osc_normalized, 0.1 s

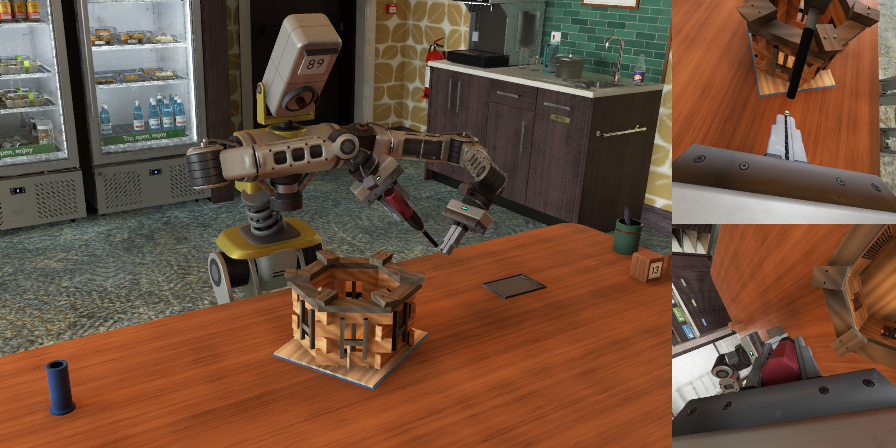R 460 76 307, 24 64 -73, -17 -72 -68, 30. L 442 225 172, 5 -66 -75, -100 -8 0, 2. Base. Camera 1688 -857 827, -80 49 -34, 52 85 1

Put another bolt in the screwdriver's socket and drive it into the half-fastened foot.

[0.000, 0.018, -0.014, 0.000, 0.000, 0.000, 1.00, 0.000, 0.000, 0.000, 0.000, 0.000, 0.000, 1.00, 0.000, 0.000, 0.000]
